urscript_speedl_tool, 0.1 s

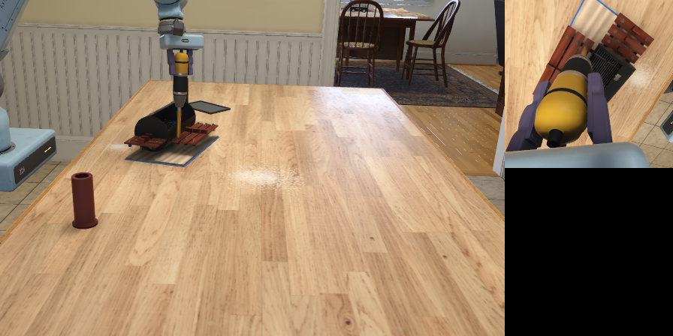R -186 267 1447, 9 95 -29, -87 -7 -49, 36. Base. Camera 488, 1 34 94, 100 -3 0

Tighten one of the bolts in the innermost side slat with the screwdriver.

speedl(in_tool([-0.004, 0.001, 0.010, 0.00, 0.00, 0.00]), a=5)
rq_move(255)
set_base([0.000, 0.000, 0.00])
